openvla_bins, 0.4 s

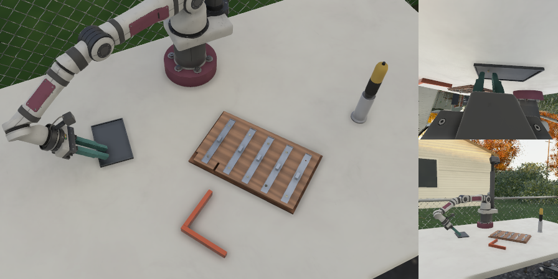R -298 35 1239, 68 25 69, -26 -80 54, 17. Camera 1071, 0 -56 -83

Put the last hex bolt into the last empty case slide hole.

129 130 131 128 125 124 34
